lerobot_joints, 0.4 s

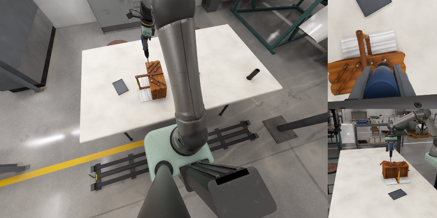R joints -9 33 -11 81 23 66 89, 630 74 345, 4 26 -97, 99 -14 0, 34. Torso joints 577. Base. Camera -11 134 805, 39 -11 -91, -28 -96 0
{"j1.pos": -9.3, "j2.pos": 32.8, "j3.pos": -11.4, "j4.pos": 80.8, "j5.pos": 23.0, "j6.pos": 66.3, "j7.pos": 88.6, "grip.pos": 31, "t1.pos": 577.0, "forward.pos": 0.0, "left.pos": 0.0, "turn_left.pos": 0.0}

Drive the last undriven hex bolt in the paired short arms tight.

{"j1.pos": -9.5, "j2.pos": 33.7, "j3.pos": -11.3, "j4.pos": 79.3, "j5.pos": 23.0, "j6.pos": 66.8, "j7.pos": 89.2, "grip.pos": 22, "t1.pos": 577.2, "forward.pos": 0.0, "left.pos": 0.0, "turn_left.pos": 0.0}
